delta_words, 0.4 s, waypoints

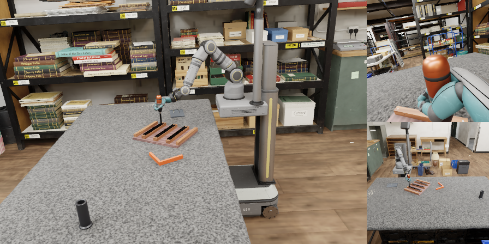R -205 600 1795, -49 53 -69, -84 -9 53, 0, tips 12 27 101, 17 35 103, 4 36 101. Base. Camera 743, -2 36 93, 100 6 0

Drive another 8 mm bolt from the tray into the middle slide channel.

R right 1 down 3 tipaway 0t500509498i498486492m500500500
